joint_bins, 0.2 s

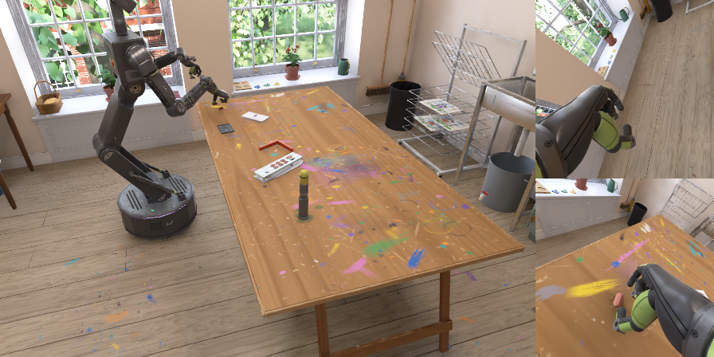R joints 20 13 -29 94 14 -67 33, 518 -72 41, -1 23 -97, 100 4 0, 28, tips 16 17 107, 16 77 108, 6 43 75, -10 40 66, -22 39 60. L joints 25 36 -27 110 13 -93 57, 500 280 122, 0 0 -100, -89 -46 0, 17, tips 17 -24 106, 17 -69 107, 7 -44 74, -10 -40 66, -21 -39 60. Torso joints 456. Base. Camera -382 -2255 980, 41 73 -55, 86 -51 -3

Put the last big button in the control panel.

127 127 127 120 127 136 127 74 128 128 128 128 128 128 128 128 128 128 128 128 128 128 128 128 128 128 128 128 128 128 46 128 128 128 128 128 128 128 128 128 128 128 128 128 128 128 128 128 128 128
